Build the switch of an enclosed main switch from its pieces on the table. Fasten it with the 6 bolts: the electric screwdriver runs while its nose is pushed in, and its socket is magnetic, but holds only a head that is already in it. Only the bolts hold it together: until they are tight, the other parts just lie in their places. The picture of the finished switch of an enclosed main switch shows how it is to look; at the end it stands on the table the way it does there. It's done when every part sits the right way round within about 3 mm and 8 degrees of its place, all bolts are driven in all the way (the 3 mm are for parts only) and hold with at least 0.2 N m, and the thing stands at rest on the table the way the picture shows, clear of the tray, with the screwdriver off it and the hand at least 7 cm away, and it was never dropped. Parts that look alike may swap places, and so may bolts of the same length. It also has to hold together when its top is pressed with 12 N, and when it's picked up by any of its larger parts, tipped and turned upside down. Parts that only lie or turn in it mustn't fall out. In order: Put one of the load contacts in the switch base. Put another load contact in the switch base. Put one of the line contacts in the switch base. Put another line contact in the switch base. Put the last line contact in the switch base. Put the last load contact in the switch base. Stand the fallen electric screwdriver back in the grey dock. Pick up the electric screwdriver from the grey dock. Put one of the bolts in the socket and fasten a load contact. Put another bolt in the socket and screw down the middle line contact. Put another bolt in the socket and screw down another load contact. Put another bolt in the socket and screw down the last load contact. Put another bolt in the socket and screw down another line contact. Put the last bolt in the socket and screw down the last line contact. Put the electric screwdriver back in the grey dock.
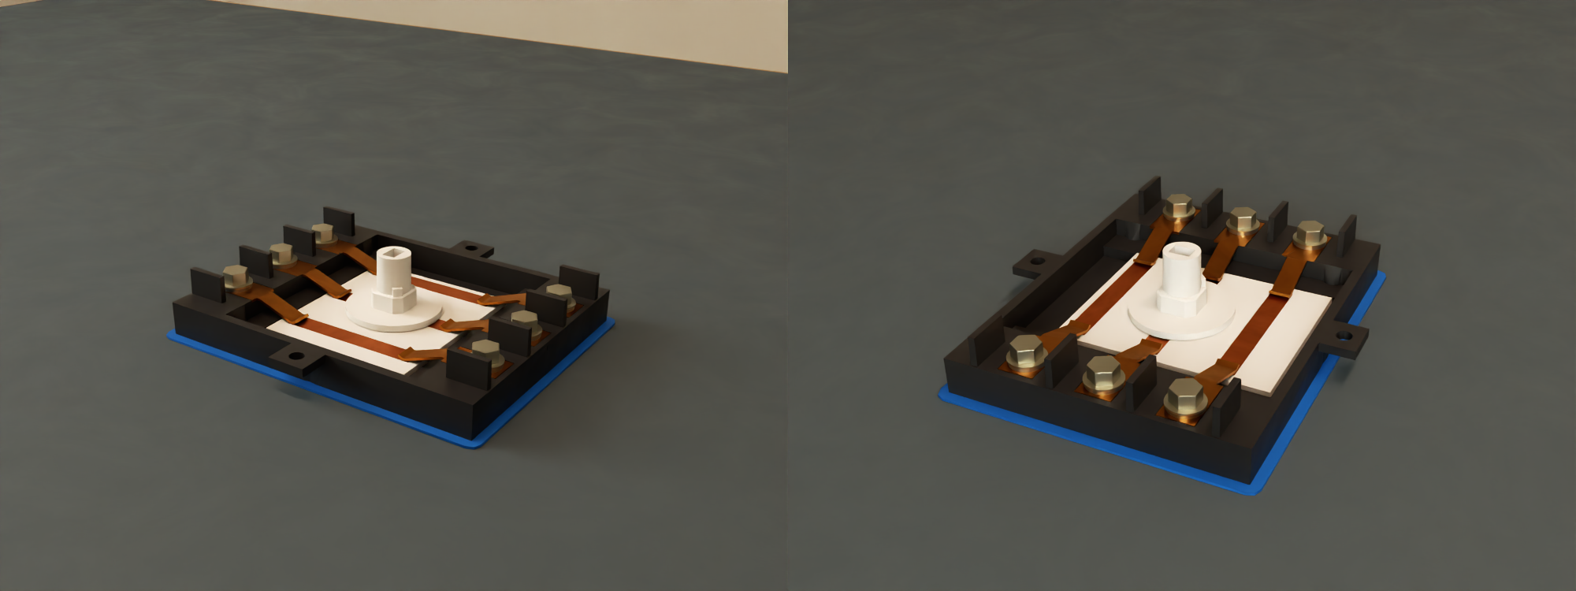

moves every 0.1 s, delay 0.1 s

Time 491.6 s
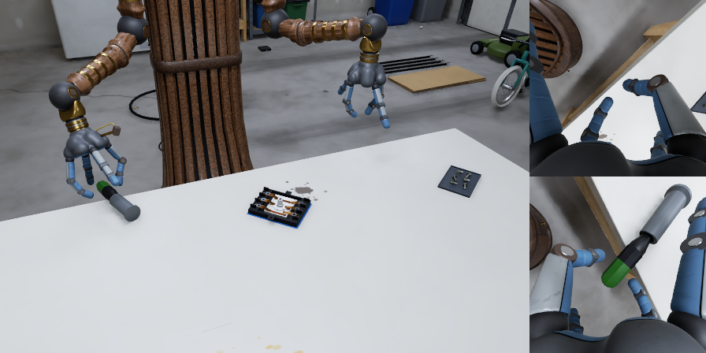C534 R382680506533588466424503435070t500456678i643500660m500545679r354500657e387596628 L587652581500600500593500536033t500526679i646500657m500474679r356500659e513596653

Rt500501500i503500497m500498500
Rt500504500m500495500
hold
Rt500504500m500495500
Rt500504500m500495500
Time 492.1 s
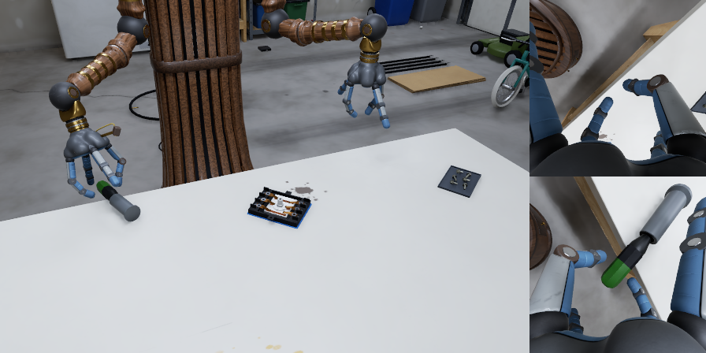C534 R382680506533588466424503435061t500460678i642500661m500540679r354500657e387596628 L587652581500600500593500536033t500526679i646500657m500474679r356500659e513596653

Rt500504500m500495500
Rt500504500m500495500
Rt500504500m500495500
Rt500504500m500495500
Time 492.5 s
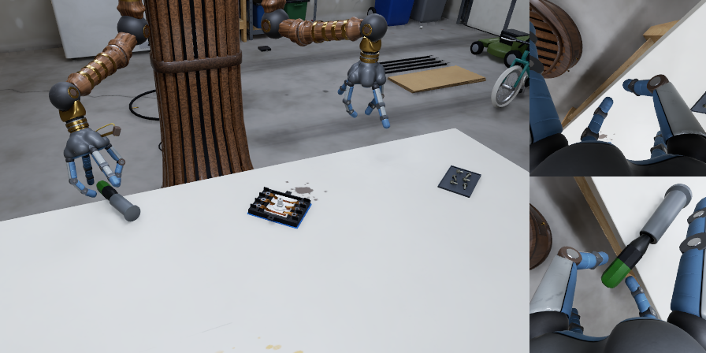C534 R382680506533588466424503435051t500465678i642500661m500535679r354500657e387596628 L587652581500600500593500536033t500526679i646500657m500474679r356500659e513596653

Rt500504500m500495500
Rt500504500m500495500
Rt500504500m500495500
Rt500504500m500495500
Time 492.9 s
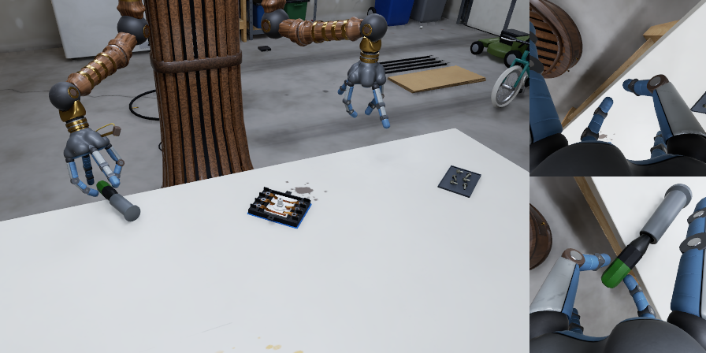C534 R382680506533588466424503435040t500470678i642500661m500529679r354500657e387596628 L587652581500600500593500536033t500526679i646500657m500474679r356500659e513596653

Rt500504500m500495500
Rt500504500m500495500
Rt500504500m500495500
Rt500504501m500499500
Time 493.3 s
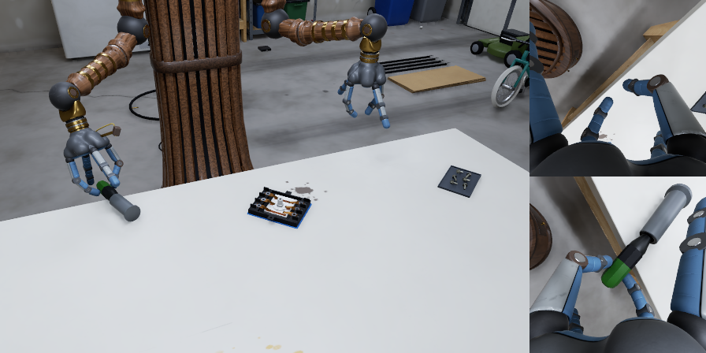C534 R382680506533588466424503435032t500474679i642500661m500525680r354500657e387596628 L587652581500600500593500536033t500526679i646500657m500474679r356500659e513596653

Rt500502499i503500497m500495497
Rt500508495i500500499m500485492r505500504
R500500500t500514491i497500503m500476486r507500506
Rt500516491i494500505m500474485r508500506
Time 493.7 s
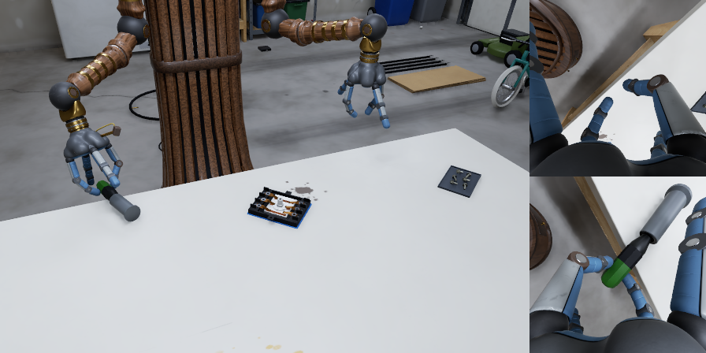C534 R382680506533588466424503435029t500475678i639500664m499523678r357500660e387596628 L587652581500600500593500536033t500526679i646500657m500474679r356500659e513596653

Ri494500505m501476486r508500506
Ri493500505r508500506
Ri494500504r508500505
Ri496500503r508500505
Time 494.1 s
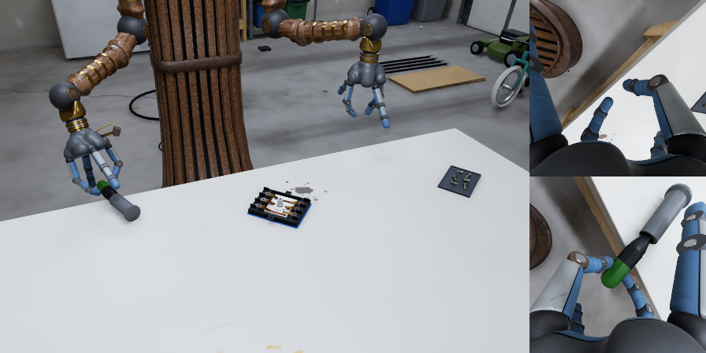C534 R382680506533588466424503435028t500476678i632500669m500523678r367500667e387596628 L587652581500600500593500536033t500526679i646500657m500474679r356500659e513596653

Ri495500503r508500505
Ri495500503r508500505
Ri498500501r508500505
Ri497500502r509500504
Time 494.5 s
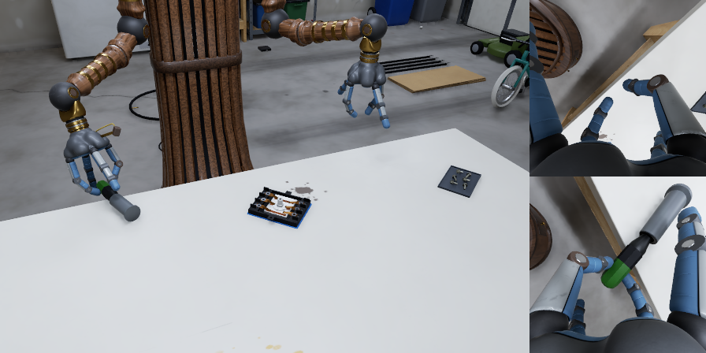C534 R382680506533588466424503435028t500475678i626500672m500523678r376500673e387596628 L587652581500600500593500536033t500526679i646500657m500474679r356500659e513596653

Ri497500502r507500503
Rr506500502
Ri499500500
hold
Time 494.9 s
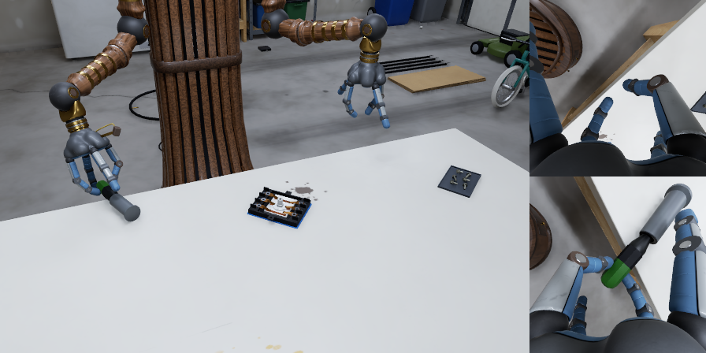C534 R382680506533588466424503435028t500475678i624500674m500523678r384500676e387596628 L587652581500600500593500536033t500526679i646500657m500474679r356500659e513596653

hold
Ri497500501
Ri495500502
hold
Ri495500502
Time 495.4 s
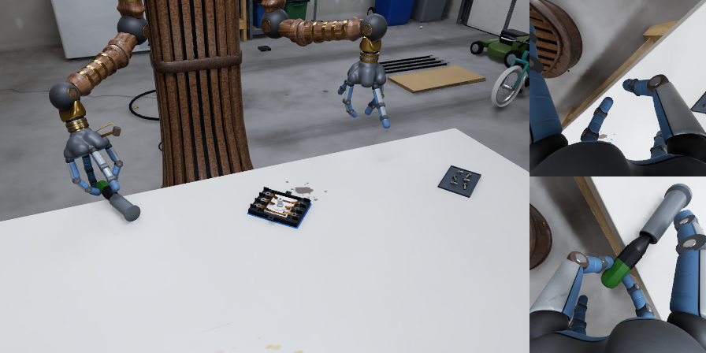C534 R382680506533588466424503435028t500475678i620500675m500523678r385500677e387596628 L587652581500600500593500536033t500526679i646500657m500474679r356500659e513596653

Ri496500502
hold
hold
hold
hold
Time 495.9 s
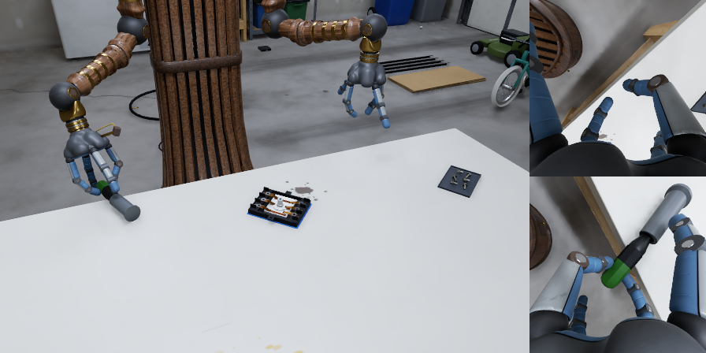C534 R382680506533588466424503435028t500475678i616500677m500523678r385500677e387596628 L587652581500600500593500536033t500526679i646500657m500474679r356500659e513596653

Rm500477487
hold
hold
hold
hold
hold
hold
hold
hold
hold
hold
Rm501477487
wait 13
R500497501
R500493500501500501500
R501488500502500502500
R502483499502500502500
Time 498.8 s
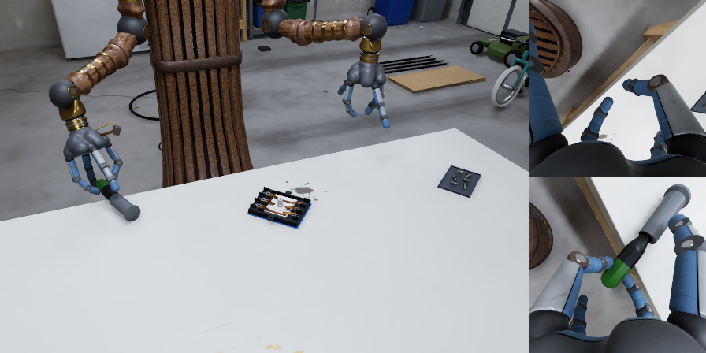C534 R382678506531589467424503435028t500476678i616500677m500523678r385500677e387596628 L587652581500600500593500536033t500526679i646500657m500474679r356500659e513596653

R502481498502500502500
R503478496502500502500
R504476495502500502500
R505476494502500502500
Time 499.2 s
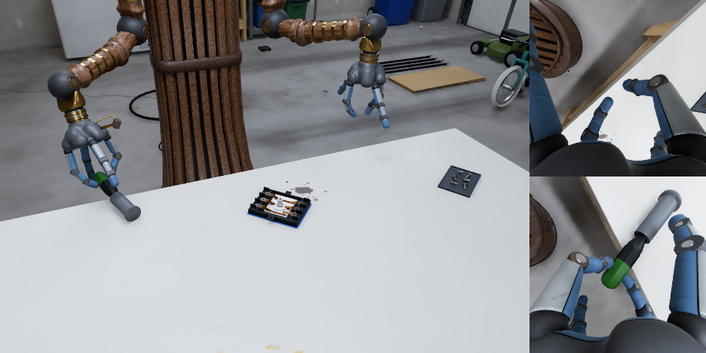C534 R383671505528592471424503435028t500476678i616500677m499523679r385500677e387596627 L587652581500600500593500536033t500526679i646500657m500474679r356500659e513596653

R506477493502500502500
R507477492502500502500
R508478492502500502500
R508479492502500502500m503476487
